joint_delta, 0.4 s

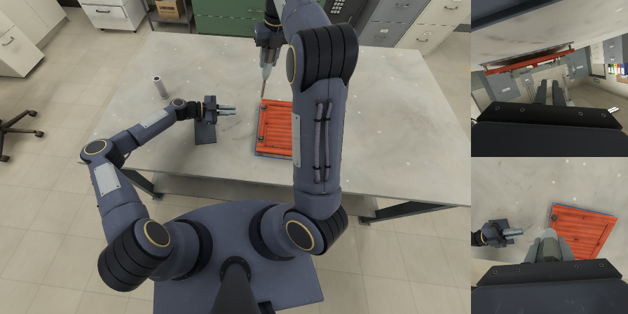R joints -23 47 -39 48 7 91 -4, 601 -217 272, 0 1 -100, -1 -100 -1, 34. L joints 30 90 64 73 -11 43 65, 564 -83 87, -2 -98 -18, 94 -8 34, 11. Torso joints 454. Base. Camera 37 -10 687, 45 -7 -89, -16 -99 0

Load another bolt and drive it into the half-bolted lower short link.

R540528489493522468464467 L476420471506384518358500 B500500500
